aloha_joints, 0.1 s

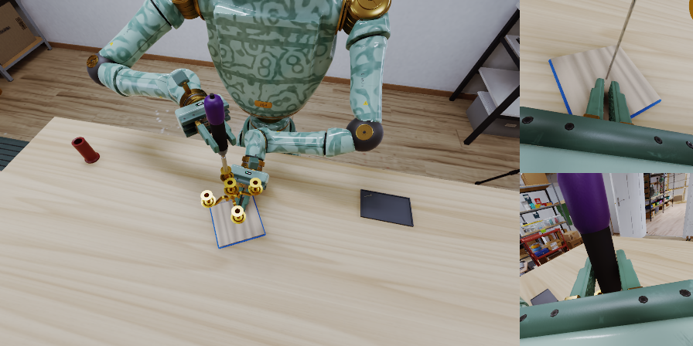R joints 62 44 -72 132 -2 -44 -95, 498 -17 293, 72 70 0, 70 -72 0, 29. L joints 63 16 -103 100 17 -97 -50, 510 4 20, 87 -9 -49, -11 -99 0, 9. Torso joints 281. Base. Camera 827 130 690, -56 -12 -82, -21 98 0
[1.095, 0.276, -1.803, 1.739, 0.297, -1.692, -0.865, 0.08, 1.078, 0.776, -1.256, 2.299, -0.030, -0.761, -1.656, 0.27, 0.281, 0.000, 0.000, 0.000]

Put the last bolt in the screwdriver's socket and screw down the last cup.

[1.098, 0.279, -1.794, 1.752, 0.317, -1.700, -0.875, 0.08, 1.106, 0.779, -1.255, 2.314, 0.009, -0.781, -1.661, 0.01, 0.281, 0.000, 0.000, 0.000]
